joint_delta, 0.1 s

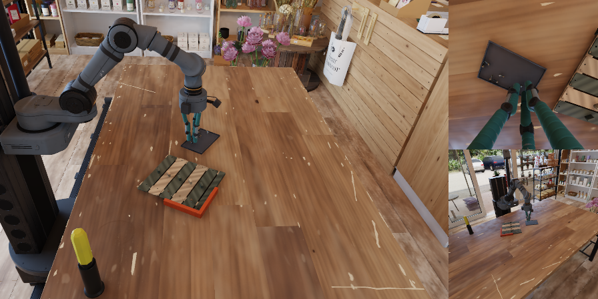R joints 3 -4 32 91 -19 68 126, 614 2 37, 0 0 -100, 60 -80 0, 15. Torso joints 585. Base. Camera 624 -1090 802, 9 80 -60, 100 -6 6

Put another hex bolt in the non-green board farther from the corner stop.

R500500500503502496500500 B500500500
